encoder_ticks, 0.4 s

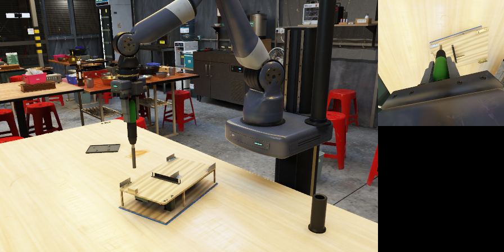R joints 16 37 79 1 63 55, 528 -129 1048, 1 0 -100, -95 -32 -1, 30. Torso joints 588. Base. Camera 1016 822 1332, -57 -77 -29, -79 61 -3
2226,2474,2951,2054,2766,2679,30,588,0,0,2048

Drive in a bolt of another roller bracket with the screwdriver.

2306,2374,3134,2055,2685,2593,0,588,0,0,2048
